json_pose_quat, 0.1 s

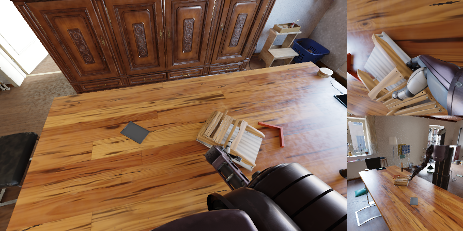R 306 -418 88, 46 -86 -24, -26 12 -96, 65, tips 13 1 104, 18 79 105, 4 79 105, -10 79 102, -23 78 90. Base. Head -24 53. Camera 117 -33 785, 55 -24 -80, -41 -91 0
{"arm": {"position": [0.306, -0.418, 0.088], "rotation": [0.100, -0.255, 0.743, -0.610], "gripper": 0.065, "thumb": [0.013, 0.001, 0.104], "index": [0.018, 0.079, 0.105], "middle": [0.004, 0.079, 0.105], "ring": [-0.010, 0.079, 0.102], "little": [-0.023, 0.078, 0.090]}, "base": [0.000, 0.000, 0.000], "head": [-0.419, 0.926]}

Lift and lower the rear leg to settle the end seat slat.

{"arm": {"position": [0.306, -0.416, 0.081], "gripper": 0.063, "index": [0.018, 0.075, 0.106], "middle": [0.004, 0.078, 0.105], "ring": [-0.010, 0.078, 0.102], "little": [-0.023, 0.079, 0.090]}}
